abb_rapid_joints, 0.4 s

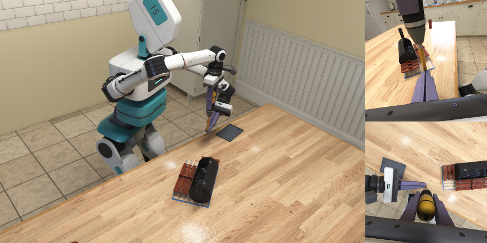R joints 129 9 -107 81 -50 88 65, 434 -4 278, 0 1 -100, 0 -100 -1, 36. L joints 49 46 -54 108 -73 56 -50, 431 11 121, 0 -87 -50, -100 0 0, 2. Torso joints 279. Base. Camera 935 -1310 1094, -37 75 -55, 88 48 6
T_ROB_R: MoveAbsJ [128.8,9.1,-106.8,80.7,-50.3,87.8,65.1], vmax, fine, tool0;
T_ROB_R: g_MoveTo 35.6;
T_ROB_L: MoveAbsJ [48.6,45.9,-54.5,107.5,-73.4,55.8,-49.6], vmax, fine, tool0;
T_ROB_L: g_MoveTo 1.8;
Set_torso [279.4];
Set_base [0.0,0.0,0.0];

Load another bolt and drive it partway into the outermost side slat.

T_ROB_R: MoveAbsJ [128.9,8.7,-107.0,80.6,-50.4,87.9,65.3], vmax, fine, tool0;
T_ROB_R: g_MoveTo 26.0;
T_ROB_L: MoveAbsJ [39.9,45.6,-49.6,105.0,-64.5,52.1,-62.3], vmax, fine, tool0;
T_ROB_L: g_MoveTo 0.0;
